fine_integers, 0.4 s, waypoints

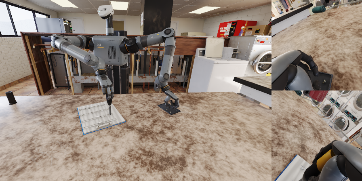R 500 187 907, 1 5 -100, 69 72 4, 27, tips 17 27 123, 26 70 124, 6 70 124, -14 42 56. L 328 582 786, 27 -3 -96, -7 -100 1, 1, tips 18 -34 107, 25 -59 109, 6 -44 75, -13 -40 66. Base. Camera 1150 526 1245, -90 -23 -38, -26 97 2
49950,18673,90719,-11685,-29066,-779,2658,1662,2694,12295,2565,7032,12449,560,6974,12380,-1352,4244,5639,32825,58199,78603,30908,-1132,4306,133,1752,-3369,10706,2509,-5946,10865,560,-4357,7513,-1312,-4039,6643,0,0,0

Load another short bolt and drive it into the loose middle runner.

49982,18640,90234,-11714,-29081,-797,1188,2102,5980,11008,2563,5408,11968,460,5324,11766,-1342,4248,5631,32949,58303,78488,30909,-1134,4298,145,1756,-3353,10710,2524,-5948,10861,560,-4358,7523,-1321,-4038,6653,1,2,8
